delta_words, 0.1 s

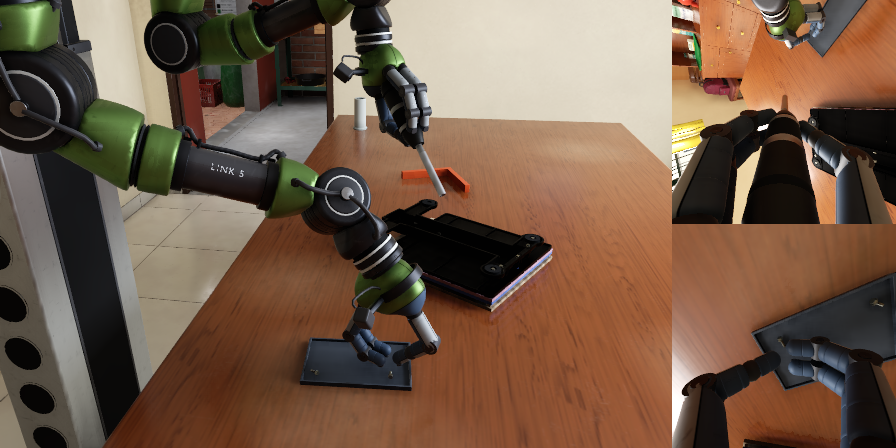R 66 489 602, 3 100 -2, -91 4 41, 6, tips 0 -12 129, 12 11 130, -12 11 131. L 111 233 831, 37 67 -65, -32 75 58, 19, tips 0 21 145, 12 -16 146, -12 -14 145. Base. Camera 511, -1 42 91, 100 2 0

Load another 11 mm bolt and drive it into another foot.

R right 1 down 6 cw 2 close 1t500500500i500500500m500500500 L up 1 tipaway 0 close 15t500468484i500527487m500521490 B500500500
